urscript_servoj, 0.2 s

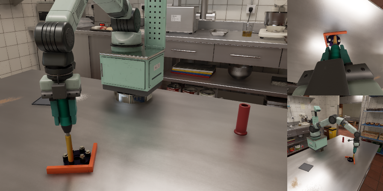R joints -9 59 8 64 -8 58 -16, 608 110 167, -1 0 -100, 56 -83 0, 33. Camera 1084 568 480, -84 -40 -36, -42 91 0
servoj([-0.1592, 1.0385, 0.1365, 1.1090, -0.1426, 1.0129, -0.2867])
rq_move(166)

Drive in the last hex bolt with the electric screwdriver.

servoj([-0.1601, 1.0267, 0.1365, 1.1068, -0.1418, 1.0236, -0.2855])
rq_move(255)
